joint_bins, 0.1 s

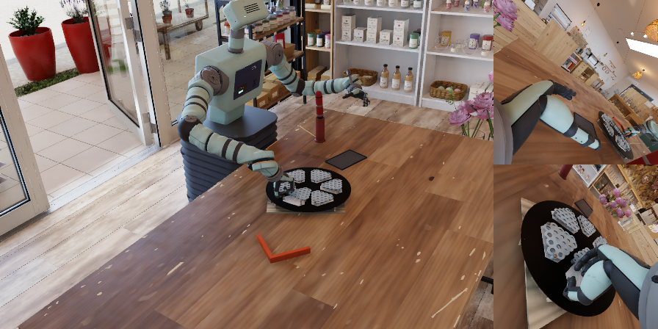R joints 54 74 -53 77 138 -70 -50, 534 -366 38, -1 -4 -100, 33 94 -4, 8, tips 14 25 90, 15 54 91, 5 36 62. L joints 8 40 16 101 134 -69 43, 476 295 155, 0 -100 -3, -100 0 10, 81, tips 13 10 103, 18 -88 105, 4 -90 106. Torso joints 186. Base. Camera 1387 -1623 1007, -55 68 -48, 80 60 -7

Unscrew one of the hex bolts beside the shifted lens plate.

128 128 128 128 128 128 128 27 128 128 128 128 128 128 128 128 128 128 128 128 128 128 128 128 255 128 128 128 128 128 128 128 128 128 128 128 128 128
